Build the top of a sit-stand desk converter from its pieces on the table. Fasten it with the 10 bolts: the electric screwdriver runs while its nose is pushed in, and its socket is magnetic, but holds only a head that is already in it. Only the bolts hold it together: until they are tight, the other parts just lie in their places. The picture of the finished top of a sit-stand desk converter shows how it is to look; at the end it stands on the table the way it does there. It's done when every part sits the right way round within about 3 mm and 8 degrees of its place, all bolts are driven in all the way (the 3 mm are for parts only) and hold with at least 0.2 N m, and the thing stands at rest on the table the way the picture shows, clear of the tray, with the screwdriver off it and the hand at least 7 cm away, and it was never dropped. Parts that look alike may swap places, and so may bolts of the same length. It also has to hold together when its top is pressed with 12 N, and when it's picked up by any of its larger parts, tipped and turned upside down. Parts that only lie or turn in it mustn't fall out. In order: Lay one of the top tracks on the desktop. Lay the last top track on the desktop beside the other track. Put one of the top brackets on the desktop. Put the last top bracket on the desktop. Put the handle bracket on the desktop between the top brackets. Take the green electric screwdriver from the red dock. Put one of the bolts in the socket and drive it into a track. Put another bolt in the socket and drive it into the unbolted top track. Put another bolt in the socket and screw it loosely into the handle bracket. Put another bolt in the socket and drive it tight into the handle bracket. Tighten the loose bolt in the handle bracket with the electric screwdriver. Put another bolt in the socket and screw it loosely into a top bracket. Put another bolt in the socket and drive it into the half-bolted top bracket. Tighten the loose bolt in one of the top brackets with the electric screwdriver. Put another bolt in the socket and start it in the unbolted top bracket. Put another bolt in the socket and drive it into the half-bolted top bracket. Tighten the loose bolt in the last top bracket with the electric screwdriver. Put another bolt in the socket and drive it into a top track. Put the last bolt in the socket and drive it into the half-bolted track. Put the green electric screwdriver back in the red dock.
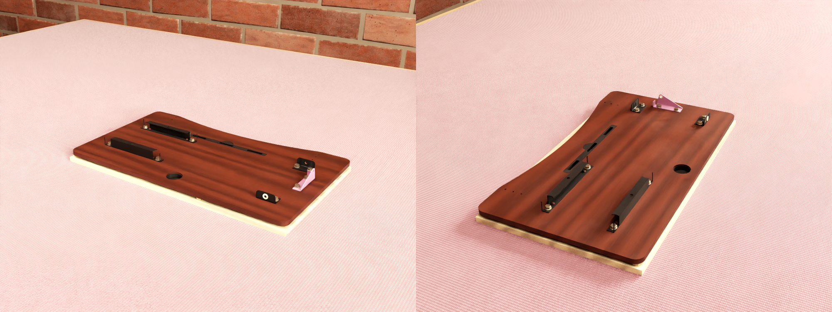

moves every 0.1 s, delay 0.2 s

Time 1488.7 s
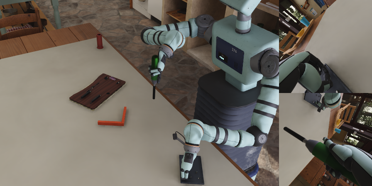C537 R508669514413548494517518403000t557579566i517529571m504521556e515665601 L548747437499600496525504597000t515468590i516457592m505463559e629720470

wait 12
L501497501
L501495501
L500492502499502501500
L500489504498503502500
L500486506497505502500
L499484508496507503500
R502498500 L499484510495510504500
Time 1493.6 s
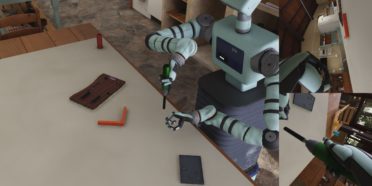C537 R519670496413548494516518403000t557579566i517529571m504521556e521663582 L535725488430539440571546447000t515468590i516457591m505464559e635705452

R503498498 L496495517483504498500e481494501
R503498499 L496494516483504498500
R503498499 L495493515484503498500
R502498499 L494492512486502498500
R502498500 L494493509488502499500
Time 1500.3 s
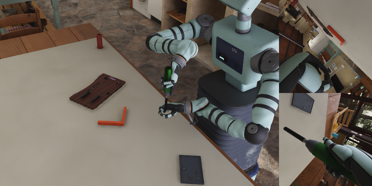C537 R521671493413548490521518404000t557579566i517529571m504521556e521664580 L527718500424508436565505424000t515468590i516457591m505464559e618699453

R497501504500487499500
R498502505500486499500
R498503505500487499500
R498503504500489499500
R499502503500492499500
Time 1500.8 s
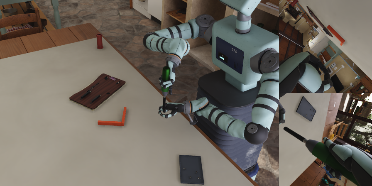C537 R520673494418549471543519412000t557579566i517529571m504521556e518667589 L526718500424508436565505424000t515468590i516457591m505464559e618699453

R499502502500494500500
R500502502500496500500
R501501501
hold
hold
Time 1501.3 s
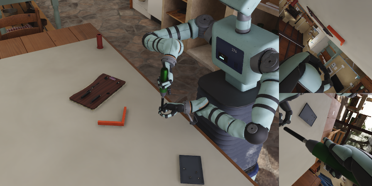C537 R519675495422549461553518417000t557579566i517529571m504521556e517669595 L526718500424508436565505424000t515468590i516457591m505464559e618699453

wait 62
R501499501
R500501501
R500503501
R501503501
R501503501
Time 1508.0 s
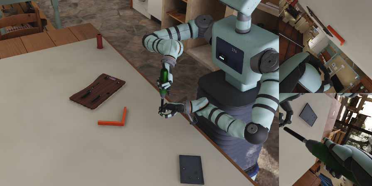C537 R518676495422549461553518417000t557579566i517529571m504521556e517670595 L526718500424508436565505424000t515468590i516457591m505464559e618699453

R501502501
R501501501
R501500501
R501500502
hold
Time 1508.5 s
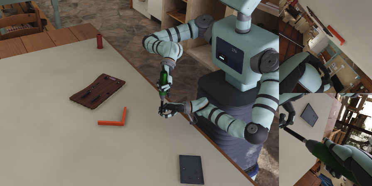C537 R518679495422549461553518417000t557579566i517529571m504521556e517672596 L526718500424508436565505424000t515468590i516457591m505464559e618699453

hold
R502498501
hold
R502499502
hold
R502498501500499500500
R502498501500498500500
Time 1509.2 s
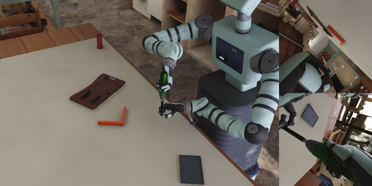C537 R518679495422549461553518417000t557579566i517529571m504521556e517672596 L526718500424508436565505424000t515468590i516457591m505464559e618699453

R502498501500496499500
R502498500500495499500
R501498500500494500500
R502498500500494500500
R502498499500494500500
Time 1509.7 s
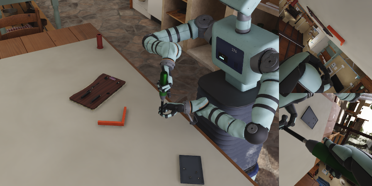C537 R519680495425549456559518421000t557579566i517529571m504521556e517673597 L526718500424508436565505424000t515468590i516457591m505464559e618699453

R502498499500494500500
R502498499500494499500
R502499499501494499500
R502499500501495500500
R502499500500496500500
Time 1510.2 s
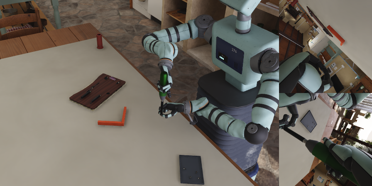C537 R519680493431549447567518428000t557579566i517529571m504521556e517672599 L526718500424508436565505424000t515468590i516457592m505464559e618699453

R502499500500496499500
hold
R501498501500499500500
hold
hold
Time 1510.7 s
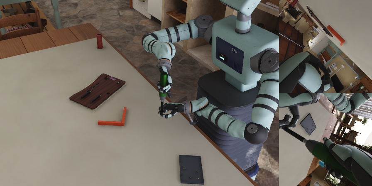C537 R520680493434549443572518433000t557579566i517529571m504521556e516672600 L526718500424508436565505424000t515468590i516457592m505464559e618699453

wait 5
R502497501
R502496501
R501495501
R501494501
R502492501501500500500
R502491501
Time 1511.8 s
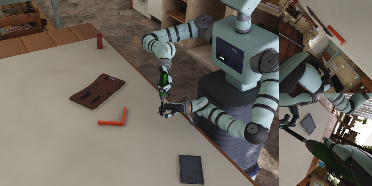C537 R520679493434549442572518433000t557579566i517529571m504521556e516672600 L526718500424508436565505424000t514468590i516457592m505464559e618699453

R502492501
R502493501 Lt500499500
R502493501
R501493501
hold
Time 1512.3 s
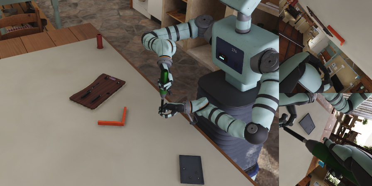C537 R520676493434549443572519433000t557579566i517529571m504521556e516669599 L526718500424508436565505424000t515467590i516458591m505464559e618699453

R501496502
hold
hold
hold
hold
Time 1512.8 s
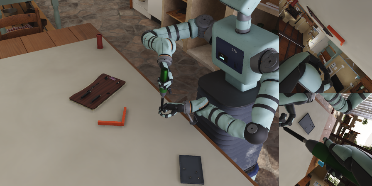C537 R520675493434549443572519433000t557579566i517529571m504521556e516668600 L526718500424508436565505424000t515467590i516458591m505464559e618699453

hold
hold
hold
hold
hold
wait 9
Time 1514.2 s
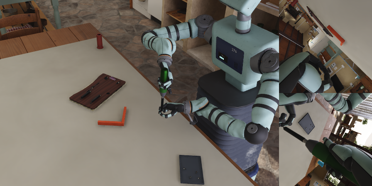C537 R520675493434549443572519433000t557579566i517529571m504521556e516668599 L526718500424508436565505424000t515467590i516458591m505464559e618699453

hold
hold
hold
hold
hold
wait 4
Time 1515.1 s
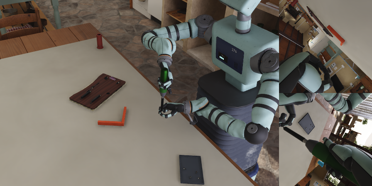C537 R520675493434549443572519433000t557579566i517529571m504521556e516668599 L526718500424508436565505424000t515467590i516458591m505464559e618699453

hold
hold
hold
hold
hold
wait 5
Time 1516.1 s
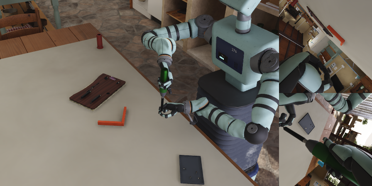C537 R520675493434549443572519433000t557579566i517529571m504521556e516668599 L526718500424508436565505424000t515467590i516458591m505464559e618699453

hold
hold
hold
hold
hold
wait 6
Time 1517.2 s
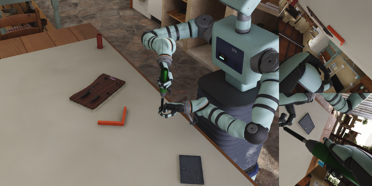C537 R520675493434549443572519433000t557579566i517529571m504521556e516668599 L526718500424508436565505424000t515467590i516458591m505464559e618699453

hold
hold
hold
hold
hold
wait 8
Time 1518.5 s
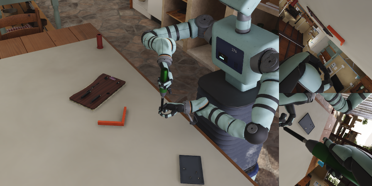C537 R520675493434549443572519433000t557579566i517529571m504521556e516668599 L526718500424508436565505424000t515467590i516458591m505464559e618699453

hold
hold
hold
hold
hold
hold
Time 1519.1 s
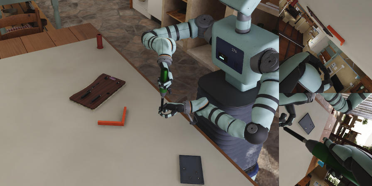C537 R520675493434549443572519433000t557579566i517529571m504521556e516668599 L526718500424508436565505424000t515467590i516458591m505464559e618699453

hold
hold
hold
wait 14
L503498501
L509496502t500501500i499497500m500500501
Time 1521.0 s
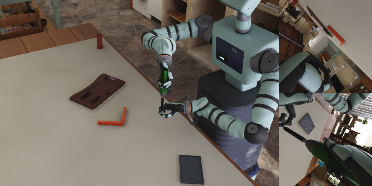C537 R520675493434549443572519433000t557579566i517529571m504521556e516668599 L526718500424508436565505424000t515467590i516458591m505464559e618699453

L515494503501500500500t500504500i499493500m500500502e506499497
R501497502500501500500 L520493504503500500500t500506500i499491500
R500497503500502500500 L520493504506500500500m500500502
R498497504501502500500 L515494504510500500500
R497497505501503500500 L509497504513500500500
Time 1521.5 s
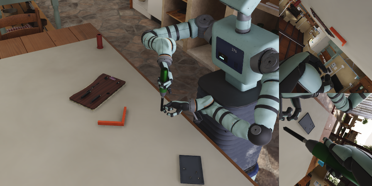C537 R520675493434549443571519433000t557579566i517529571m504521556e516668600 L533716501424510436565507424002t514471590i515450591m505464561e621699452

R495498507500505499500 L502499503516500499500e504503501
R493499509500506499500 L496500503517500499500
R491500511500507500500 L495501503518500499500
R490501513500508500500 L496501502518499499500
R489502514500509500500 L495501502518499499500
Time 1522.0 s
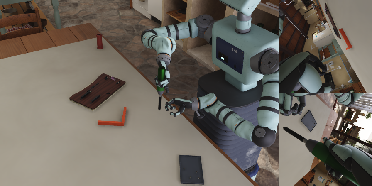C537 R516675497429549449565519427000t557579566i517529570m504521556e515668602 L535716503424529442565528429005t514473590i515448591m505464562e626701452

R488503516500510500500 L495501503518499498500e499504504
R486505517501511500500 L495500503518498498500
R484506518501511500500 L495500502518497498500
R483506519500512500500 L495501502518497498500
R484506518500512500500 L495502502517497497500
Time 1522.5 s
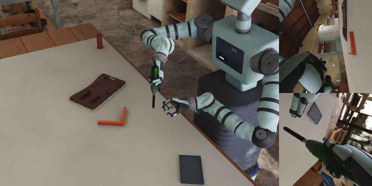C537 R508678505421549463551519416000t557579566i517529570m504521556e515669607 L532718504427550454568548445005t514473590i515448591m505464562e627705454

R484508518500511499500 L495501502517496497500e497505505
R484508519500511499500 L495501502517496497500
R484508518501511500500 L495501502517496496500
R485508517501511500500 L495501502517495496500
R486507516500510500500 L495501501517495496500
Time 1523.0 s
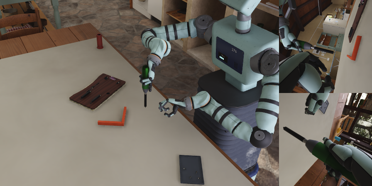C537 R498684516415549481532519407000t557579566i517529570m504521556e515672614 L529720506434568469575559468005t514473590i515448591m505464562e627709458

R487507514500509500500 L495501501517495495500
R489507512500508500500 L495501501517494495500
R491507511500506500500 L495501502516494495500
R493507509501505500500 L495501502516494495500e494503507
R495506507500504500500 L495501501516494494500
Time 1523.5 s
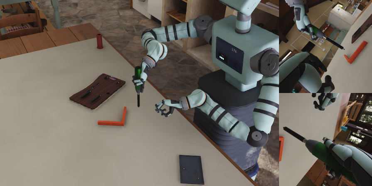C537 R490689524413549496515519403000t557579566i517529570m504521556e516675618 L525722507443581488582557496005t514473590i515448591m505464562e625713463

R497505505500503499500 L495501501516494494500
R499504503500502499500 L495502501515494493500
R500503502500501500500 L495501501515494493500
R500503501500501500500 L495501501515493492500
R501502501 L495502501515493492500
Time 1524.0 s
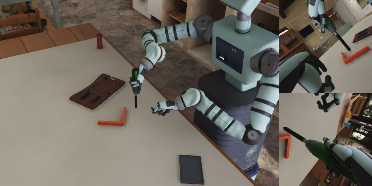C537 R487693527413549501510519402000t557579566i517529570m504521556e517678620 L522724508454588508587544522005t514473590i515448591m505464562e622716468

R501500501 L495502501514493492500
R501499500 L495502501514493491500
R502499500 L495502501514494491500e488497507
L495503501513494491500
L496505501511494492500
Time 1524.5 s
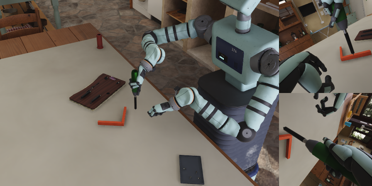C537 R486695527413549502509519402000t557579566i517529570m504521556e517679621 L519726509467590528588520542005t514473590i515448591m505464562e617717474

L497506501509496494500
L499506500506497496500
L500506500503498498500
L501504500
L501501500500500500500
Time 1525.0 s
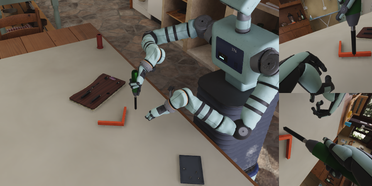C537 R486695528413549502509519402000t557579566i517529570m504521556e518679621 L517730510474587542586501551005t514473590i515448591m505464562e614717477

hold
hold
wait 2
B500496500
B500487500
B500477500
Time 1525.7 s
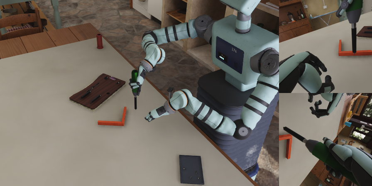C537 R486695528413549502509519402000t557579566i517529570m504521556e518679621 L517731510475587542586500552005t514473590i515448591m505464562e614717478

B500468500
B500460500
B500452500
R501498501 L501498501 B500446500
B500440500
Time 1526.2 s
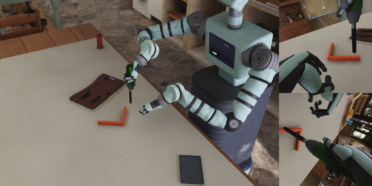C537 R478695542413549502509519402000t557579566i517529570m504521556e511679633 L509731524475587542586500552005t514473590i515448591m505464562e607717490

B500436500
B500434500
B500433500
B500434500
B500436500
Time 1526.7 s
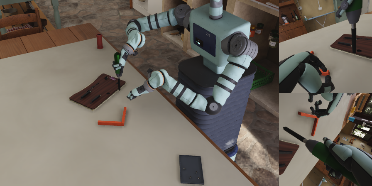C537 R462695572413549502509519402000t557579566i517529570m504521556e494679662 L492731555475587542586500552005t514473590i515448591m505464562e591717519

B500439500
B500444500
B500450500
B500457500
B500466500
